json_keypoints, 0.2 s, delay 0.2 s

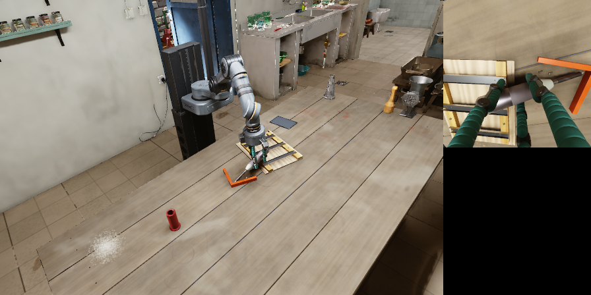R 608 -128 821, 1 10 -99, 44 -89 -8, 52. Base. Camera 1296 -893 1657, -64 51 -58, 67 73 -10
{"arm": {"points": [606.0, -140.0, 940.6, 591.8, -96.0, 824.2, 623.5, -160.3, 818.2]}, "base": [0.0, 0.0, 0.000]}

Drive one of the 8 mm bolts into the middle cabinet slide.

{"arm": {"points": [599.5, -118.8, 959.5, 593.8, -92.4, 841.5, 608.0, -121.4, 838.7]}, "base": [0.0, 0.1, 0.000]}
